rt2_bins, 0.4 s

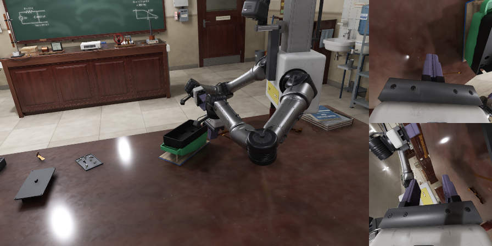R 429 -54 247, -42 85 -33, 0 -36 -93, 50. L 410 216 191, 9 -8 -99, 45 -89 11, 0. Base. Camera 474 1374 779, 5 -91 -41, -100 -3 -6

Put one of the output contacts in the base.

0 118 133 119 154 136 134 119 142 56 142 119 126 130 254 128 128 128
